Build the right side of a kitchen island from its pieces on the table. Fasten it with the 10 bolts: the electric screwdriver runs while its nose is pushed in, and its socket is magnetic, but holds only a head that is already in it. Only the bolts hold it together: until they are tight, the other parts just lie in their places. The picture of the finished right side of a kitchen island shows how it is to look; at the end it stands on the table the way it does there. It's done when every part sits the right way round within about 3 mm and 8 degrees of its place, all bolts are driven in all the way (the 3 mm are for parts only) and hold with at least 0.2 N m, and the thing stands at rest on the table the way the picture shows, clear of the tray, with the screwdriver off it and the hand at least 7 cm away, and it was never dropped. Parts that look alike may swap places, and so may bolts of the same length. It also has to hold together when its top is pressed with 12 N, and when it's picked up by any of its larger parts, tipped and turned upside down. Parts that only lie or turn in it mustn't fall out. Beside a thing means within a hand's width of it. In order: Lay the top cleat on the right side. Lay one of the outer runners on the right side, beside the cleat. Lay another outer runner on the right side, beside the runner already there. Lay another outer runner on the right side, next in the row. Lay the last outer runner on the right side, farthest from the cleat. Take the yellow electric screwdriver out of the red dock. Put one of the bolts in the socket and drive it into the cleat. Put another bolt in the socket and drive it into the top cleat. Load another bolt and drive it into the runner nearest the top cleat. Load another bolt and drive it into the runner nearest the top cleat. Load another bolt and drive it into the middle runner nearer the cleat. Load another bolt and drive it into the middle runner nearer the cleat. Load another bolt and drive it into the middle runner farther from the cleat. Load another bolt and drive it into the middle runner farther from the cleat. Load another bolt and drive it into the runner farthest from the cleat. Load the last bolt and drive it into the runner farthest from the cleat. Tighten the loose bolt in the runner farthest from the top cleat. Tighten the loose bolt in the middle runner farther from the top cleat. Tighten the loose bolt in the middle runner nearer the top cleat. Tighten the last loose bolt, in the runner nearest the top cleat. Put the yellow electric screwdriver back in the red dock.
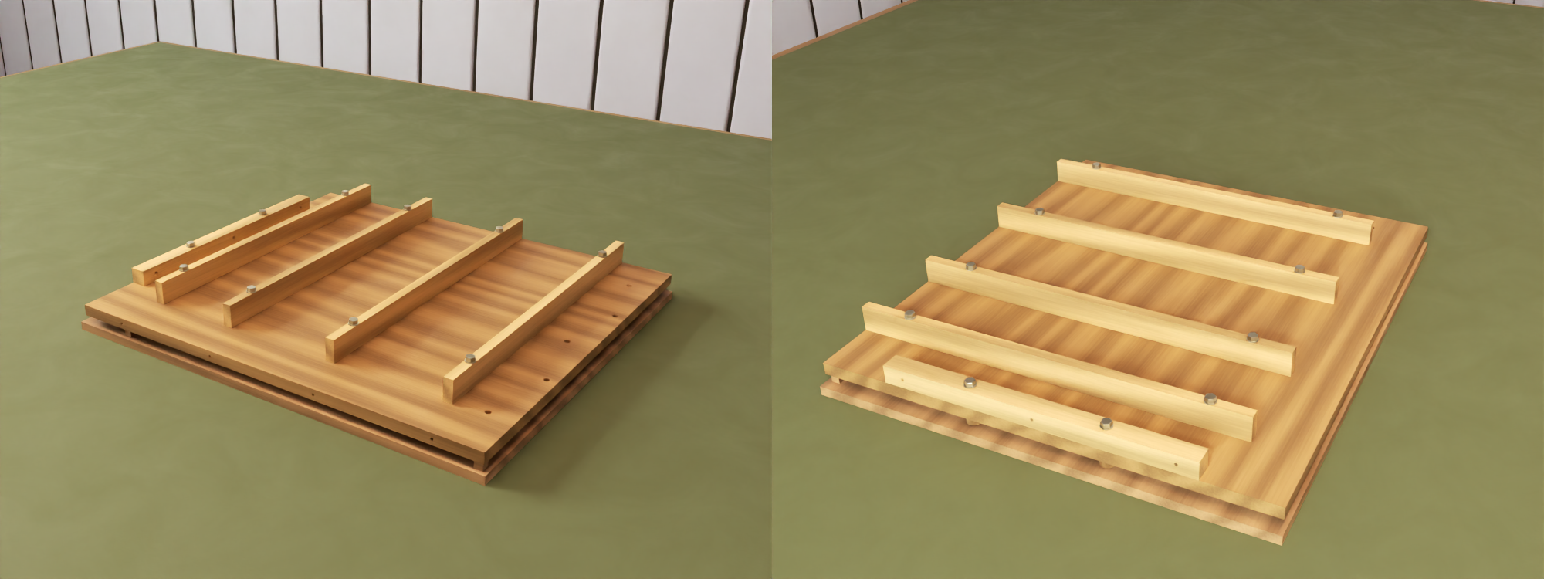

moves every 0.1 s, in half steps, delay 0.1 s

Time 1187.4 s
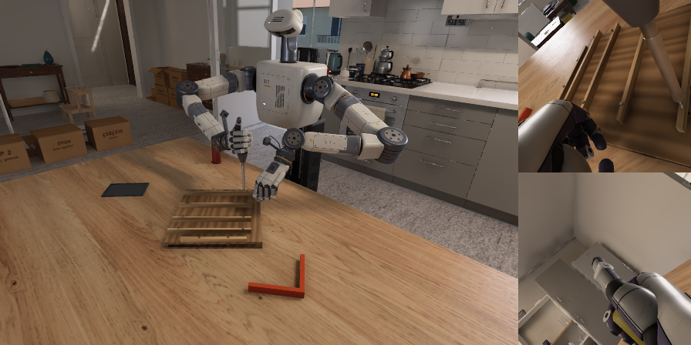C525 R501578483591480463458474413000t566594580i521540581m505539579r489538577l471545575e425565582 L509630469500600500572500570003t517466606i518440608m506457575r490460566l479461559e610586486

R500506500
R500506500
R500506500
R501504503
hold
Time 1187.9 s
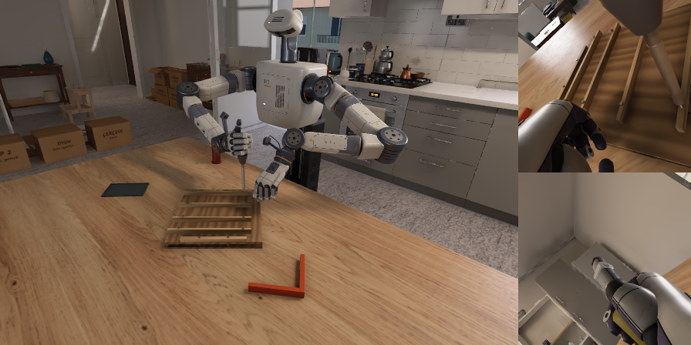C525 R501579483591480463458474413000t566594580i521540581m505539579r489538577l471545575e425566582 L509630469500600500572500570003t517466606i518440608m506457575r490460566l479461559e610586486

R500498504
hold
R500498504
hold
R500500504
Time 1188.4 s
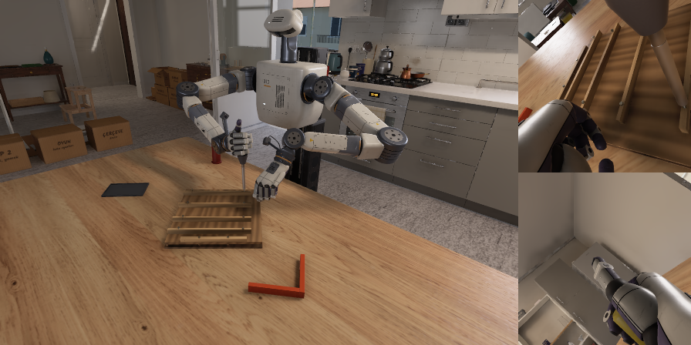C525 R501579484591480463458474413000t566594580i521540581m505539579r489538577l471545575e425566583 L509630469500600500572500570003t517466606i518440608m506457575r490460566l479461559e610586486

R501502503
R499504502
R500506500
hold
hold
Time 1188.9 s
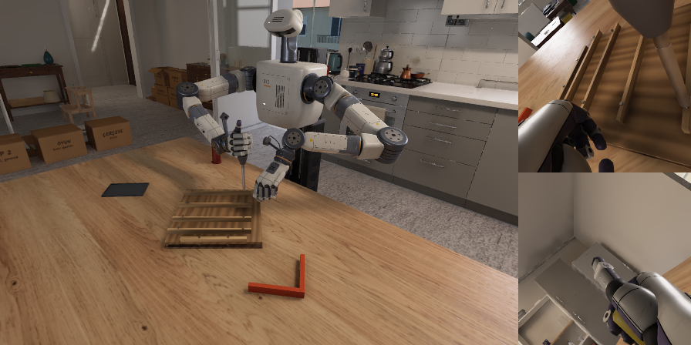C525 R501580485591480463458474413000t566594580i521540581m505539579r489538577l471545575e425567583 L509630469500600500572500570003t517466606i518440608m506457575r490460566l479461559e610586486

hold
hold
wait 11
R500500500
R499498502
R498498504
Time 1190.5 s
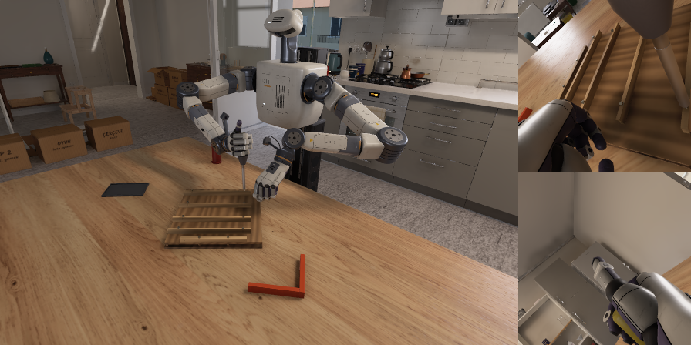C525 R501580485591481463459474413000t566594580i521540581m505539579r489538577l471545575e425567583 L509630469500600500572500570003t517466606i518440608m506457575r490460566l479461559e610586486

hold
L500500500
R498498499
R499498497
R498498495
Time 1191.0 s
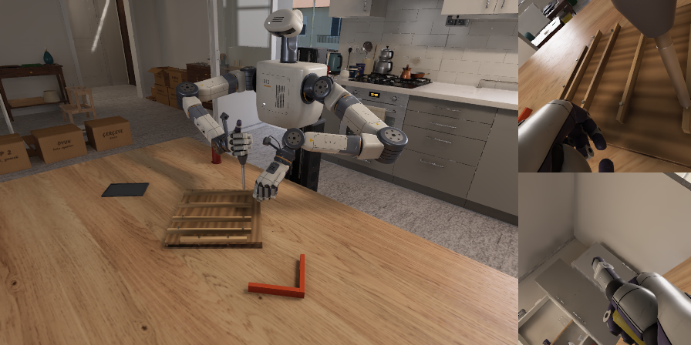C525 R501580485591480463458474413000t566594580i521540580m505539579r489538577l471545575e424567583 L509630469500600500572500570003t517466606i518440608m506457575r490460566l479461559e610586486

R500498496
R502498496
R503498499
R504500502
R503498503
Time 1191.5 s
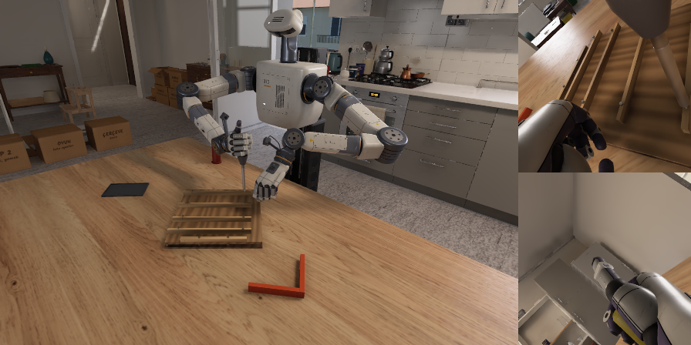C525 R501580484591480463458474413000t566594580i521540581m505539579r489538577l471545575e425567583 L509630469500600500572500570003t517466606i518440608m506457575r490460566l479461559e610586486

R502498505
R499498506
R497498505i500499496
R497498503
R496498498
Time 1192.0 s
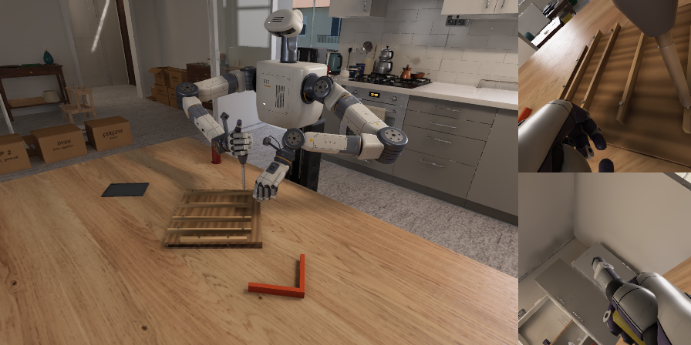C525 R501580485591480463459474413000t566594580i521540580m505539579r489538577l471545575e424567583 L509630469500600500572500570003t517466606i518440608m506457575r490460566l479461559e610586486

R498500495
R499500493
R501500498
hold
R501498503
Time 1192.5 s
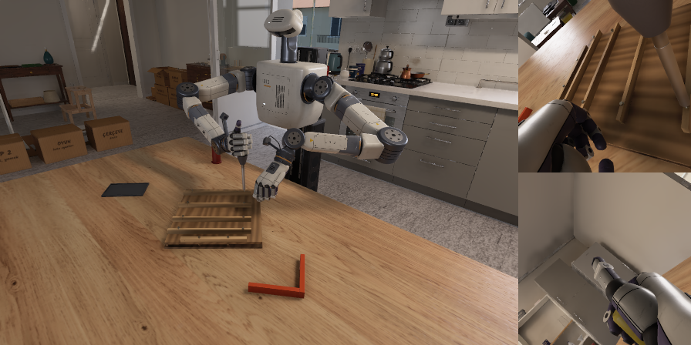C525 R501580484591480463458474413000t566594580i521540580m505539579r489538577l471545575e425567583 L509630469500600500572500570003t517466606i518440608m506457575r490460566l479461559e610586486

hold
hold
hold
hold
hold
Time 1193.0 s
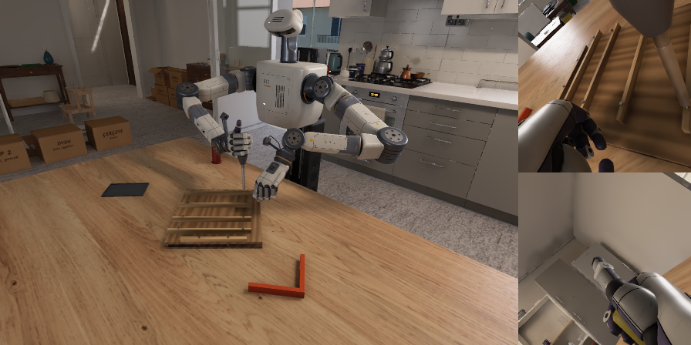C525 R501580484591480463458474413000t566594580i521540580m505539579r489538577l471545575e424567583 L509630469500600500572500570003t517466606i518440608m506457575r490460566l479461559e610586486

hold
hold
hold
hold
hold
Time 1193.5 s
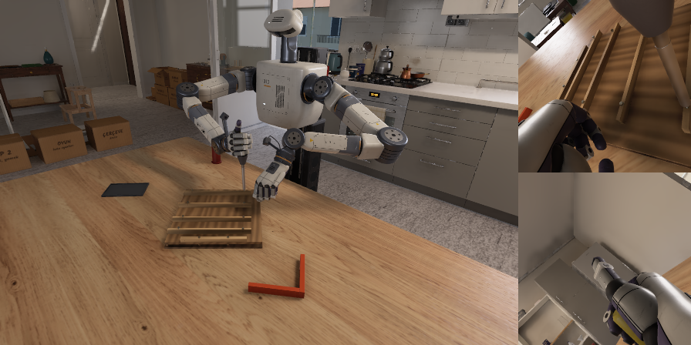C525 R501580484591480463458474413000t566594580i521540580m505539579r489538577l471545575e424567583 L509630469500600500572500570003t517466606i518440608m506457575r490460566l479461559e610586486

hold
hold
hold
hold
hold
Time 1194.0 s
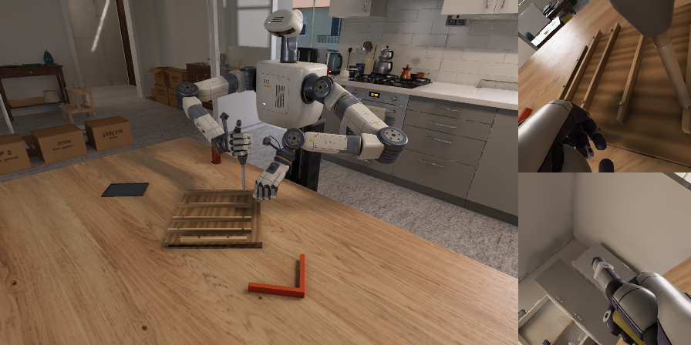C525 R501580484591480463458474413000t566594580i521540580m505539579r489538577l471545575e424567583 L509630469500600500572500570003t517466606i518440608m506457575r490460566l479461559e610586486

R502502501
R502504501
R504508500
R504510500501500503500
R505512498
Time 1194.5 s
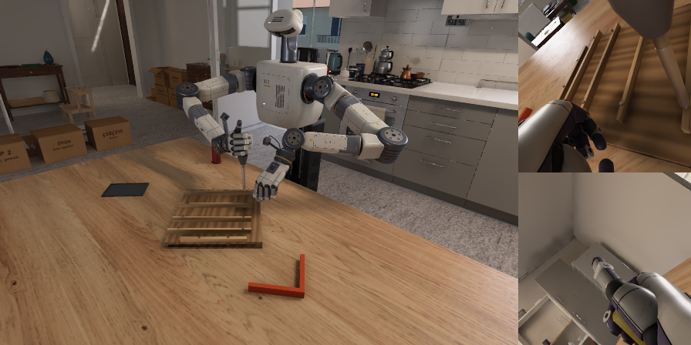C525 R501580485591481463459473413000t566594580i521540580m505539579r489538577l471545575e425567583 L509630469500600500572500570003t517466606i518440608m506457575r490460566l479461559e610586486

R503512499
R501512498
hold
hold
hold
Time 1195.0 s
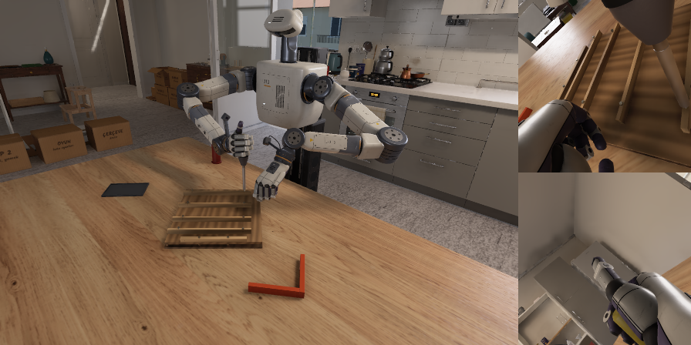C525 R502581484591482463459473413000t566594580i521540580m505539579r489538577l471545575e425568583 L509630469500600500572500570003t517466606i518440608m506457575r490460566l479461559e610586486

hold
hold
hold
hold
hold
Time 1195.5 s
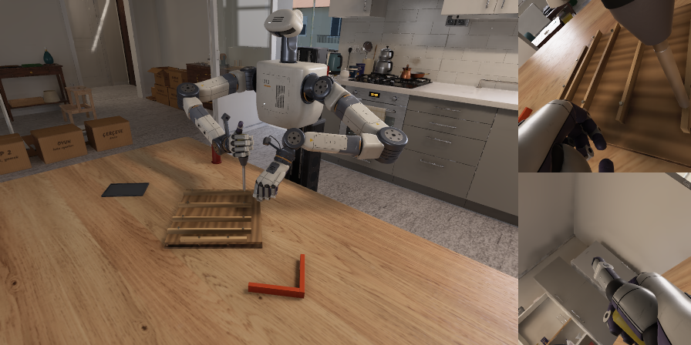C525 R502581484591482463459473413000t566594580i521540580m505539579r489538577l471545575e425568583 L509630469500600500572500570003t517466606i518440608m506457575r490460566l479461559e610586486

hold
hold
hold
hold
hold
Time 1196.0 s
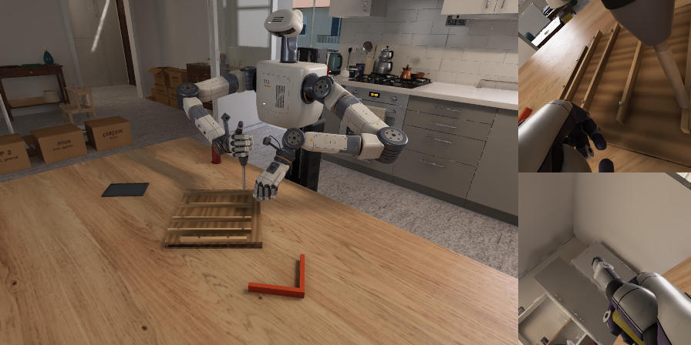C525 R502581484591482463459473413000t566594580i521540580m505539579r489538577l471545575e425568583 L509630469500600500572500570003t517466606i518440608m506457575r490460566l479461559e610586486

hold
hold
hold
hold
hold
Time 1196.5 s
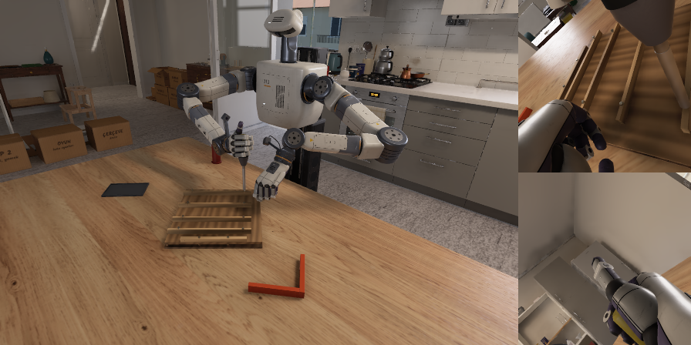C525 R502581484591482463459473413000t566594580i521540580m505539579r489538577l471545575e425568583 L509630469500600500572500570003t517466606i518440608m506457575r490460566l479461559e610586486

hold
hold
hold
hold
hold
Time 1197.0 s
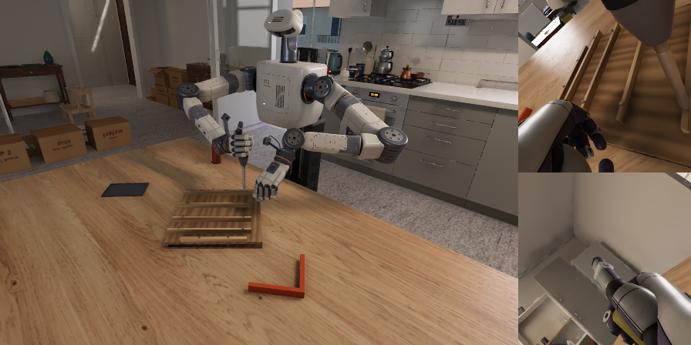C525 R502581484591482463459473413000t566594580i521540580m505539579r489538577l471545575e425568583 L509630469500600500572500570003t517466606i518440608m506457575r490460566l479461559e610586486

hold
hold
hold
hold
hold
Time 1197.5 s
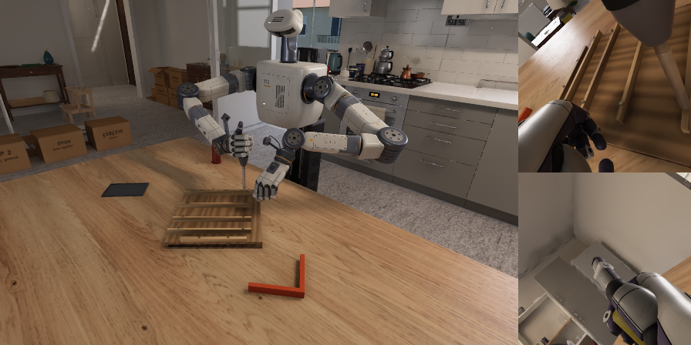C525 R502581484591482463459473413000t566594580i521540580m505539579r489538577l471545575e425568583 L509630469500600500572500570003t517466606i518440608m506457575r490460566l479461559e610586486

R500506500
hold
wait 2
R498508499
R498512499
R500514500
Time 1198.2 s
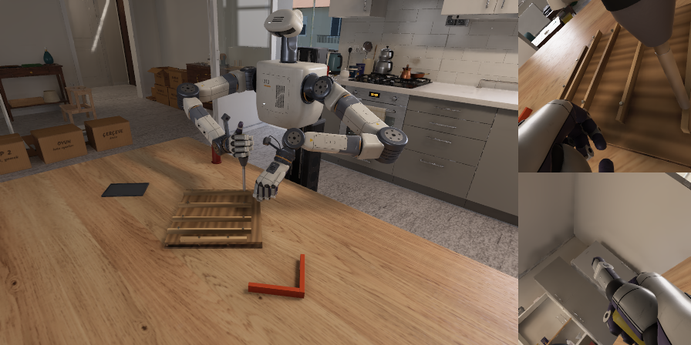C525 R502582484591482463459473413000t566594580i521540580m505539579r489538577l471545575e425568582 L509630469500600500572500570003t517466606i518440608m506457575r490460566l479461559e610586486

hold
hold
R498510499
hold
R498510499
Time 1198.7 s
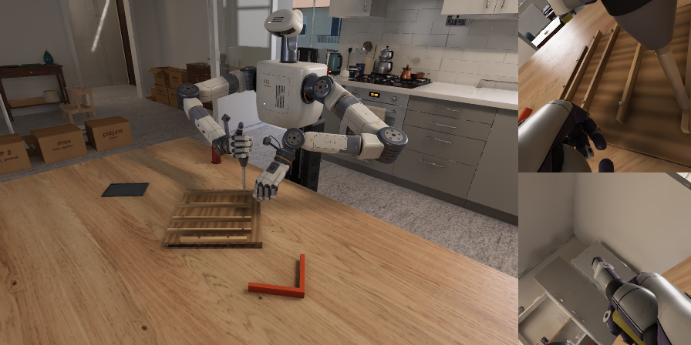C525 R502582484591482463459473413000t566594580i521540580m505539579r489538577l471545575e425568582 L509630469500600500572500570003t517466606i518440608m506457575r490460566l479461559e610586486

hold
hold
hold
R501510498
hold
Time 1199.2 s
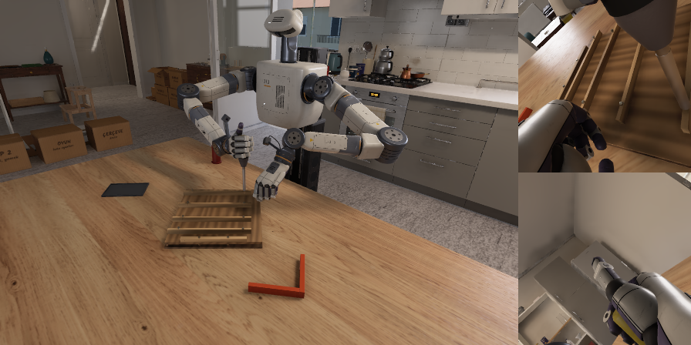C525 R502582484591482463459473413000t566594580i521540580m505539579r489538577l471545575e425568582 L509630469500600500572500570003t517466606i518440608m506457575r490460566l479461559e610586486

R498510499
hold
R498510499
R498512499
hold
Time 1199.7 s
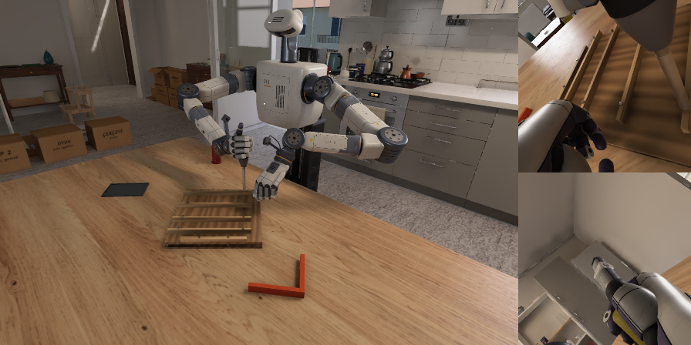C525 R502582484591482463459473413000t566594580i521540580m505539579r489538577l471545575e425568582 L509630469500600500572500570003t517466606i518440608m506457575r490460566l479461559e610586486

hold
hold
hold
hold
hold
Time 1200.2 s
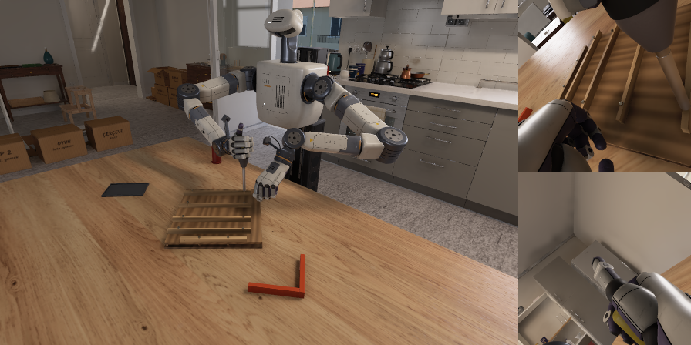C525 R502583484591482463459473413000t566594580i521540580m505539579r489538577l471545575e425568582 L509630469500600500572500570003t517466606i518440608m506457575r490460566l479461559e610586486

hold
hold
hold
hold
hold
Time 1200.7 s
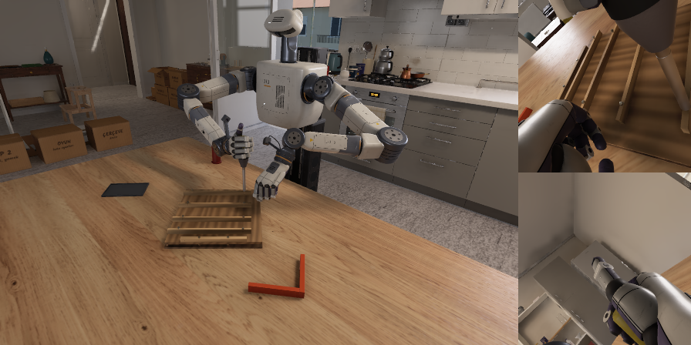C525 R502583484591482463459473413000t566594580i521540580m505539579r489538577l471545575e425569582 L509630469500600500572500570003t517466606i518440608m506457575r490460566l479461559e610586486

hold
Ri500499495m500500493
Rr500500494
hold
hold
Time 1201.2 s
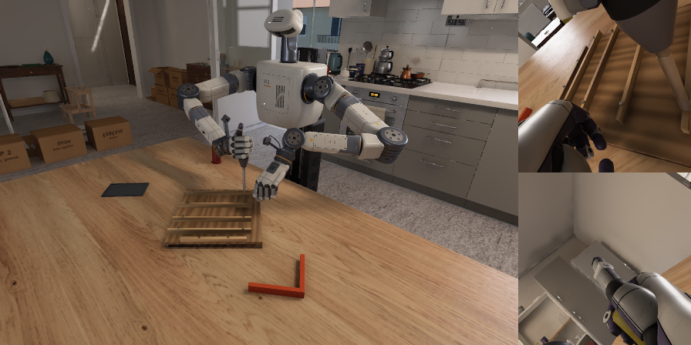C525 R502583484591482463459473413000t566594580i521539580m505538579r489537577l471545575e425568582 L509630469500600500572500570003t517466606i518440608m506457575r490460566l479461559e610586486

hold
hold
hold
hold
hold
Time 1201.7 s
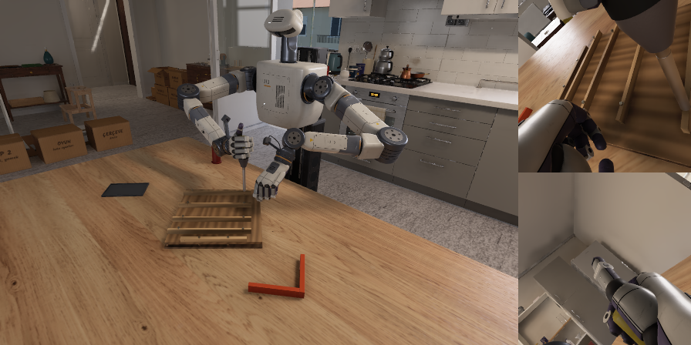C525 R502583484591482463459473413000t566594580i521539580m505538579r489537577l471545575e425569582 L509630469500600500572500570003t517466606i518440608m506457575r490460566l479461559e610586486

R497506501
R497504501
R490500502500500496500
R482498501500500491500
R466498502501500483500
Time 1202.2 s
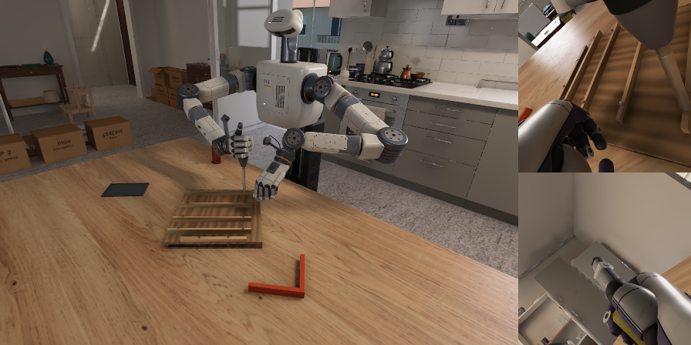C525 R501582485591480463458474413000t566594580i521539580m505538579r489537577l471545575e425569583 L509630469500600500572500570003t517466606i518440608m506457575r490460566l479461559e610586486

R449502501502500472500
R436504499502500463500e497524512
R431506497502500461500
R433508498502500461500
R437512497502500463500
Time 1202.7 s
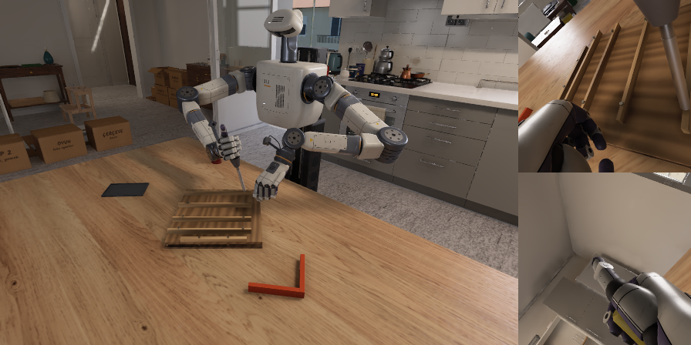C525 R487580484582457463453487413000t566594580i521539580m505538579r489537577l471545575e424573586 L509630469500600500572500570003t517466606i518440608m506457575r490460566l479461559e610586486

R447514500501500470500
R461514499502500477500
R478508501502500486500
R489502499
R496496500
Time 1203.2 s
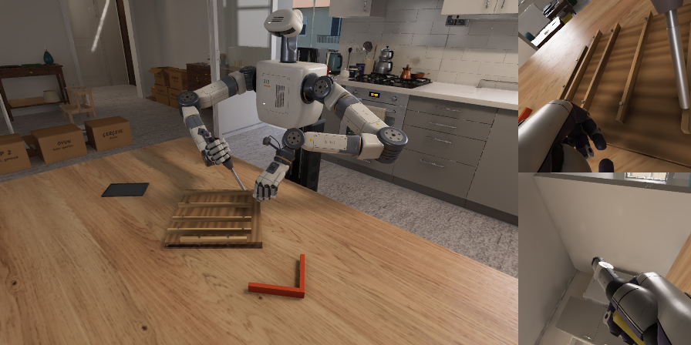C525 R478581484573444462452496413000t566594580i521539580m505538579r489537577l471545575e424578588 L509630469500600500572500570003t517466606i518440608m506457575r490460566l479461559e610586486

R498492499
R498490499500500500500
R500492500
hold
R502498501501500498500
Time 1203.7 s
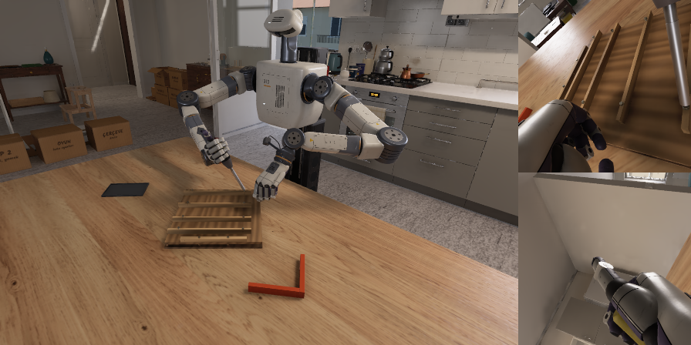C525 R478580484573443462452496413000t566594580i521539580m505538579r489537577l471545575e424577588 L509630469500600500572500570003t517466606i518440608m506457575r490460566l479461559e610586486

hold
hold
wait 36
R500498500
R498480499499502502500 L490498502
R494456499500504504500e487472505 L475496502
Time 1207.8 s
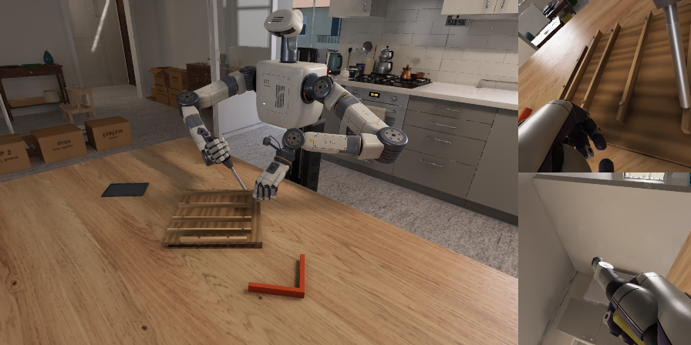C525 R478580484573443462451496413000t566594580i521539580m505538579r489537577l471545575e424577588 L508630469500600500572500570003t517466606i518440608m506457575r490460566l479461559e610586486

R473448496502514514500 L454496505
R446460493507528528500 L438496506
R423474491509542537500 L423494509
R416480490509546542500e470458537 L417494508
R420484487511546543500 L416494510
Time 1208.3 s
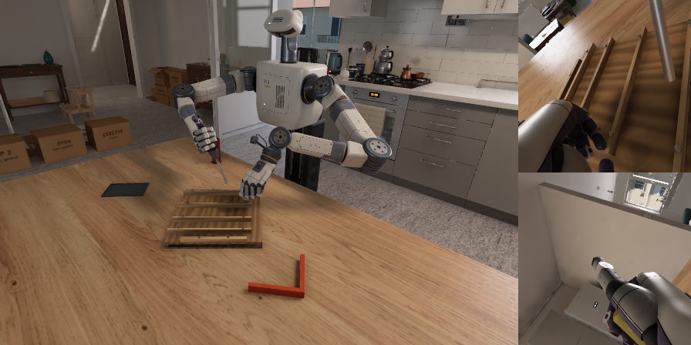C525 R465572481572461442434487426000t566594580i521539580m505538579r489537577l471545575e417568595 L493629471500600500572500570003t517466606i518440608m506457575r490460566l479461559e593597484

R425486485510544540500 L418494511
R441496486509536533500 L418494511
R456514491506526525500 L417494512
R476524495504516515500 L422496510e420508502
R490520498 L431498506
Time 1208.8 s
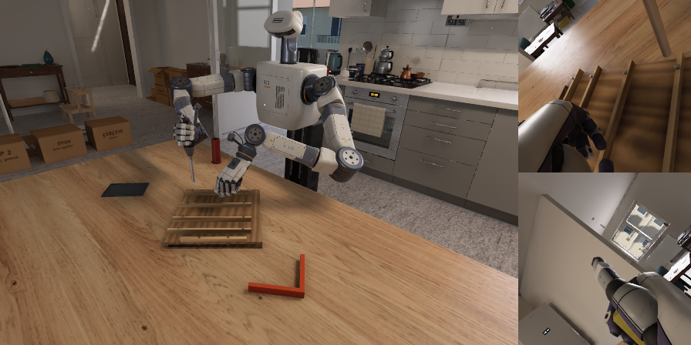C525 R451573478561481423421473444000t566594580i521539580m505538579r489537577l471545575e415564598 L474628473500600500572500570003t517466606i518440608m506457575r490460566l479461559e571603484

R500512500 L453506502
R504508502 L478514501
R502508501 L496516500
R502508501
hold
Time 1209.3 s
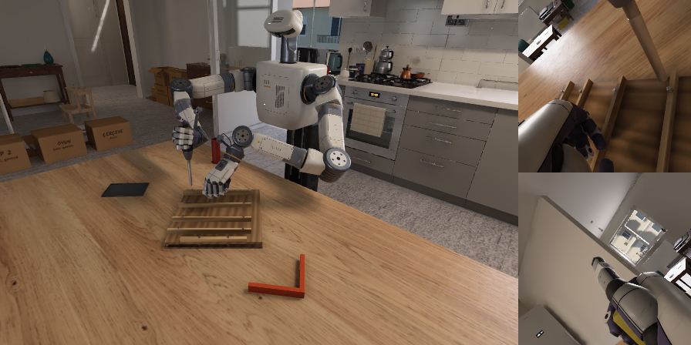C525 R451576478560481422421473445000t566594580i521539580m505538579r489537577l471545575e415565597 L467630473500600500572500570003t517466606i518440608m506457575r490460566l479461559e565604485

R499502502
hold
hold
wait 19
R502502501
R502504501
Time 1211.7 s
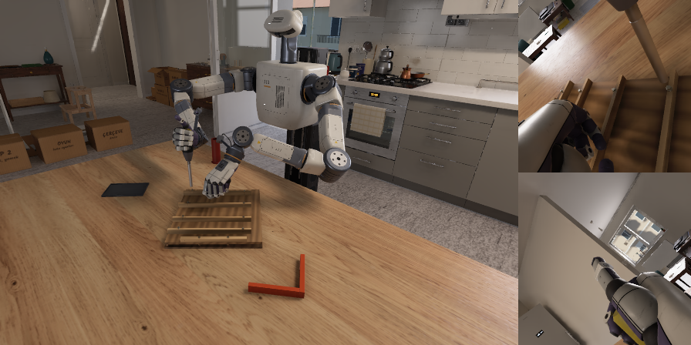C525 R451577478560481422421473445000t566594580i521539580m505538579r489537577l471545575e415565597 L468630473500600500572500570003t517466606i518440608m506457575r490460566l479461559e566604485

R502508501
R502510501
R502510501
R502508501
R500508500
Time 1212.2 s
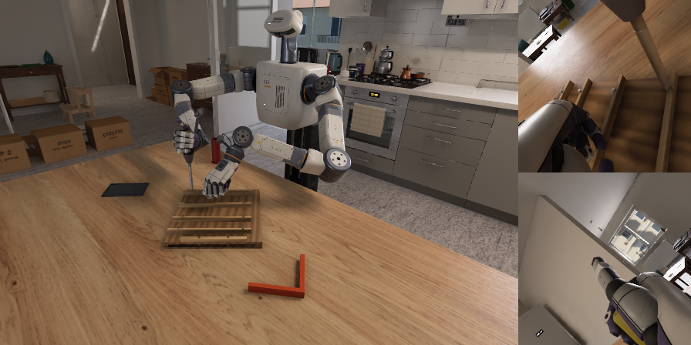C525 R452579478560481422421473445000t566594580i521539580m505538579r489537577l471545575e415567597 L468630473500600500572500570003t517466606i518440608m506457575r490460566l479461559e566604485

R502510501
R503510499
R505512498
R503516497
R502518496
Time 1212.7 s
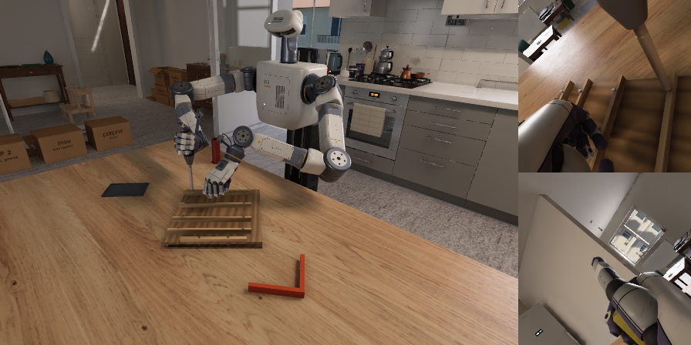C525 R452581478560482422421472445000t566594580i521539580m505538579r489537577l471545575e416568597 L468630473500600500572500570003t517466606i518440608m506457575r490460566l479461559e566604485

hold
hold
hold
hold
R500512496l500499498
